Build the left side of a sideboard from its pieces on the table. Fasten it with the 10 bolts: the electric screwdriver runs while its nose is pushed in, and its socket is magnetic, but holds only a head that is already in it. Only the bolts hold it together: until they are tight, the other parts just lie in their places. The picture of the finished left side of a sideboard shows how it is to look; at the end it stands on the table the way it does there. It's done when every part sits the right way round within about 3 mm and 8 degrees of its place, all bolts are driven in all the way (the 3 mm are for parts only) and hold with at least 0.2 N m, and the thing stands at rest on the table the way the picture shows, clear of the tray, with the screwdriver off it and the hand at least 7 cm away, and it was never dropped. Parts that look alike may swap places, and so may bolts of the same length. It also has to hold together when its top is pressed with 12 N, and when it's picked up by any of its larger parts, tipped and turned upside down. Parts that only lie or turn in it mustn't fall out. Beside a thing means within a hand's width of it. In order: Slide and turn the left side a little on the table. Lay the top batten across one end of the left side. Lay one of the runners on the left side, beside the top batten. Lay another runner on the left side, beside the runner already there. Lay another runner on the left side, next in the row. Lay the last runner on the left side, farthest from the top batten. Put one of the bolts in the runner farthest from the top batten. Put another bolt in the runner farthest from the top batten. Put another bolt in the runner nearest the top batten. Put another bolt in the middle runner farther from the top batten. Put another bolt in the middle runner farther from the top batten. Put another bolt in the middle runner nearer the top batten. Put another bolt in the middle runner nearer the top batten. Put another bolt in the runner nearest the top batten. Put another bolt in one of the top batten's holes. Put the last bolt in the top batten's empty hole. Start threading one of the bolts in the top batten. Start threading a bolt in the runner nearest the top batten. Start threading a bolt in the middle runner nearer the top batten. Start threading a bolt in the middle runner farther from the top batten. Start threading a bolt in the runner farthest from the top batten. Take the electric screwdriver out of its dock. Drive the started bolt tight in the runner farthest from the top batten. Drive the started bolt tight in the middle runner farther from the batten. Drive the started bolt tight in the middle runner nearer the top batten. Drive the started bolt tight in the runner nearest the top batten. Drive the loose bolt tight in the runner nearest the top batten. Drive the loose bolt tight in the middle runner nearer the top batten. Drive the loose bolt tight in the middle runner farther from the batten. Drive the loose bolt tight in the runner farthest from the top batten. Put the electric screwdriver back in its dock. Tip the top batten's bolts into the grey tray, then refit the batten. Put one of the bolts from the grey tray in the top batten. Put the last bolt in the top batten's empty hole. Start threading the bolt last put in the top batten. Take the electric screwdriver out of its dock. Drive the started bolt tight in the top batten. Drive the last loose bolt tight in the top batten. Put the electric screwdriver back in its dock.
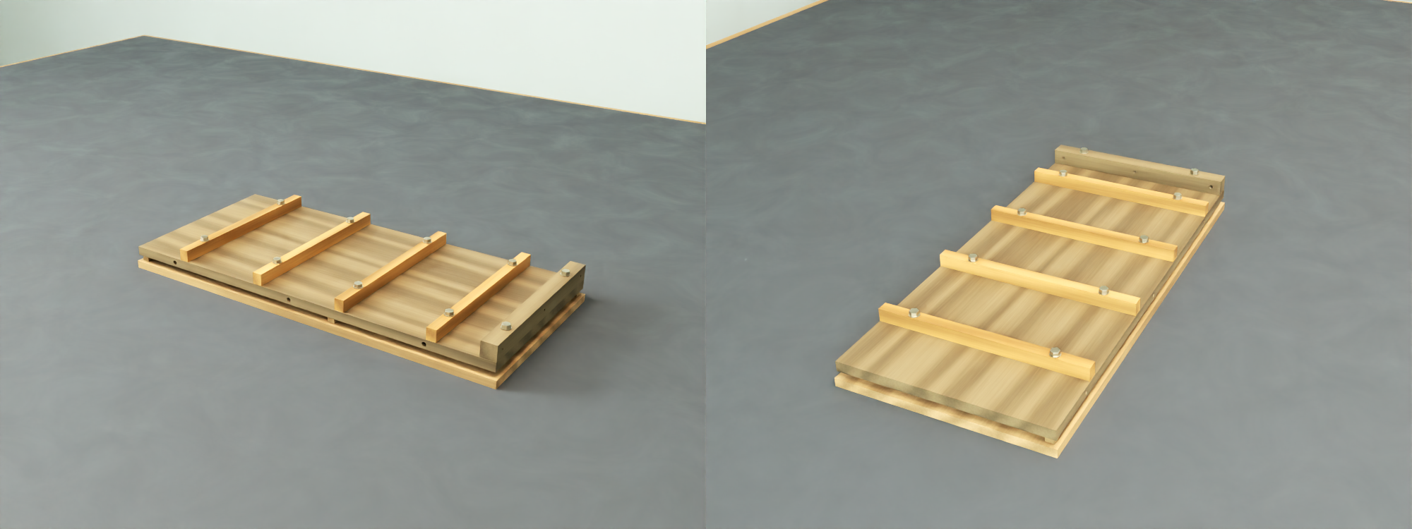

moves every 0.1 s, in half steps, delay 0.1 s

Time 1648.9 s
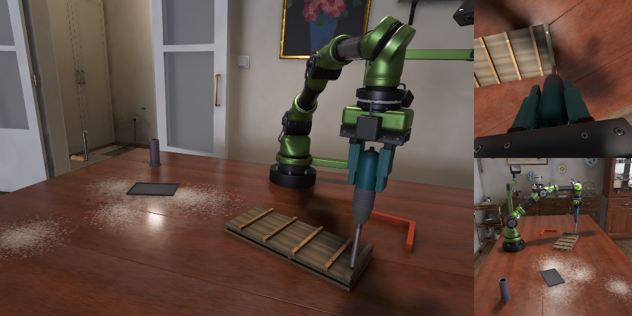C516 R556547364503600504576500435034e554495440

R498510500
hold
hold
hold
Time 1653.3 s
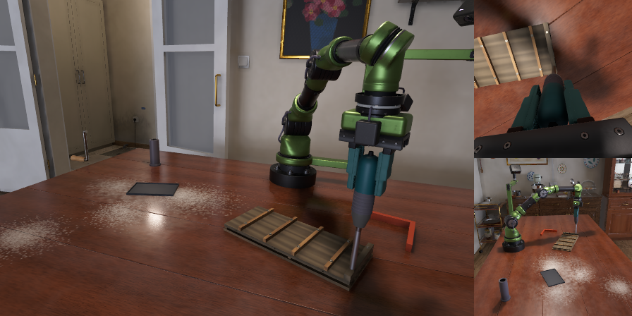C516 R556549364504600504576500435034e554494440

R500510500
hold
hold
hold
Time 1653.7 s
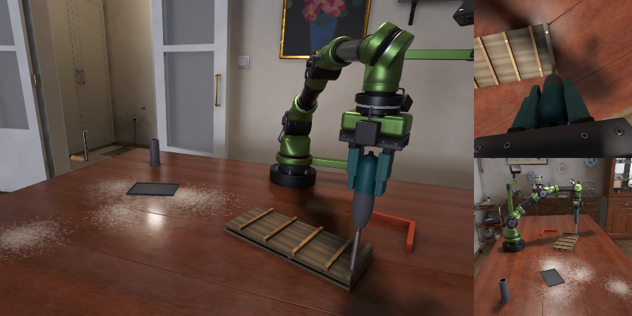C516 R556549364503600504576500435034e554494440

hold
R498510500
hold
hold
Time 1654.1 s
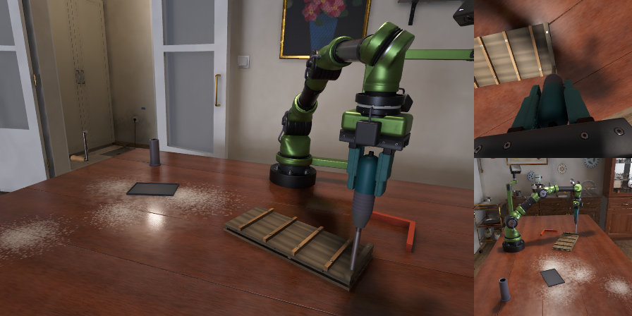C516 R556549364503600504576500435034e554494440

Re512504498
Re512504498
hold
hold
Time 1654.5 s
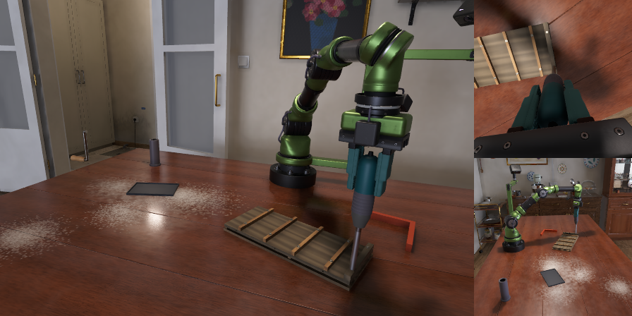C516 R556549364503600504576500435034e555494440

hold
hold
hold
hold
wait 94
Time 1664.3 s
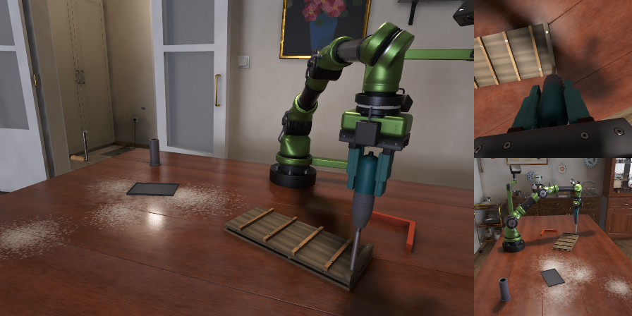C516 R556549364503600504576500435034e555494440

hold
hold
hold
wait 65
R498504500500500500500
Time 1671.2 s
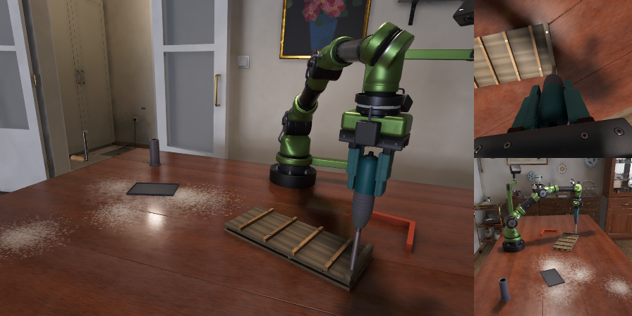C516 R556549364503600504576500435034e555494440

R496494501498500498500
R491492507495500493500
R484496512490500488500
R479498517486500486500e483454542
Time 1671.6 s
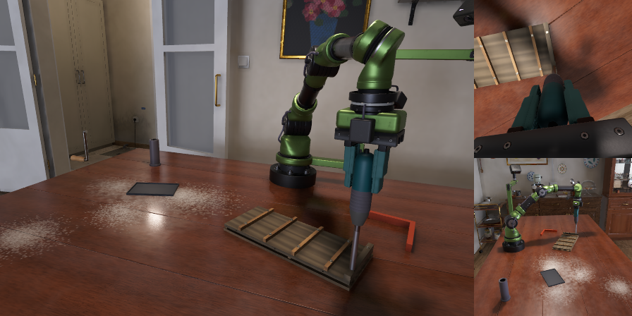C516 R554548366509600500576493435034e552490444

R476498520484500483500
R476500522484502483500
R474502524484502483500
R476502520486500484500
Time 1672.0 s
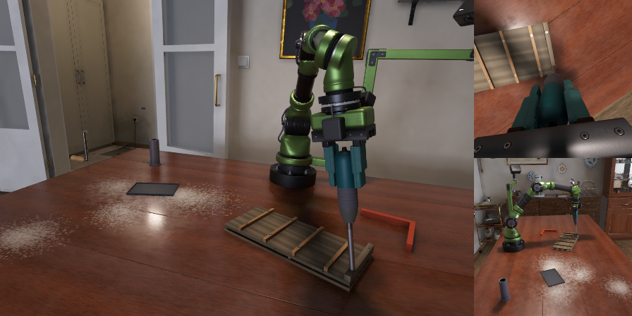C516 R549549370520597489574477436034e548482451

R479502517490500486500
R488500512493500491500
R492500509497500495500
R495496505498500498500
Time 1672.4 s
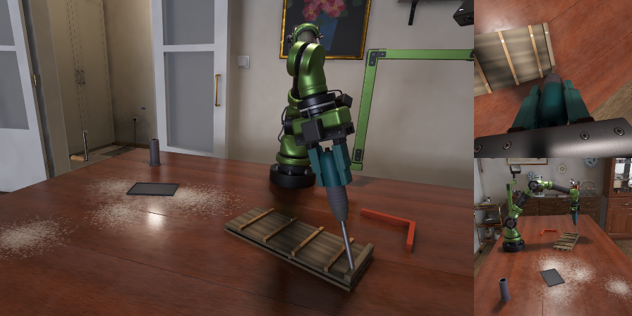C516 R546549373529594481571466439034e544478458

R497488504498500498500
R499484504
R499482506502500502500
R502478512505500507500
